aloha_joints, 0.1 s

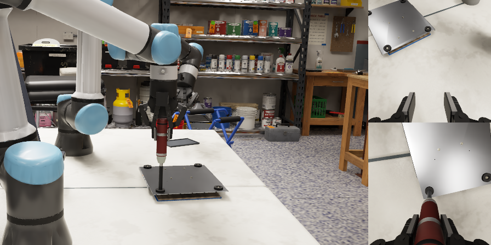R joints 27 -9 120 111 90 -55, 354 -118 201, 0 1 -100, 99 -14 0, 32. L joints -27 2 112 82 69 30, 458 372 180, -29 -54 -79, -88 47 0, 40. Camera 232 -1391 485, 14 97 -19, 99 -13 4
[-0.463, 0.041, 1.961, 1.433, 1.197, 0.516, 0.47, 0.472, -0.160, 2.100, 1.944, 1.567, -0.956, 0.37]

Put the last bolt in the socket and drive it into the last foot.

[-0.463, 0.042, 1.961, 1.433, 1.198, 0.516, 0.47, 0.471, -0.159, 2.108, 1.954, 1.565, -0.957, 0.26]
